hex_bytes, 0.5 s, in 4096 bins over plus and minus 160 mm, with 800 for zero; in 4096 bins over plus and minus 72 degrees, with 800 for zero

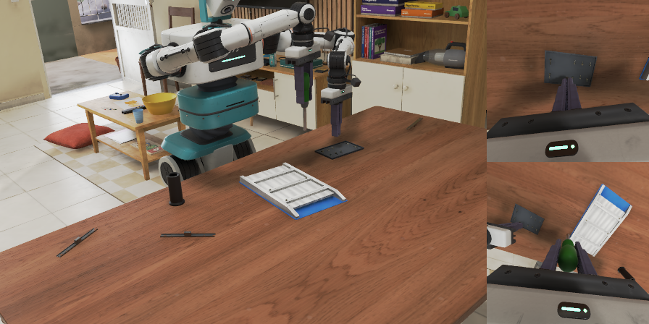R 157 470 1607, -1 100 0, -62 0 -79, 35. L 284 660 1789, -3 100 -4, -68 -5 -73, 2. Base. Camera 722, -3 39 92, 100 7 0

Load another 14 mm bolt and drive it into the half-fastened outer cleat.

825760987800800800FFF82D8E27BB6F37BF47AFFF800800800
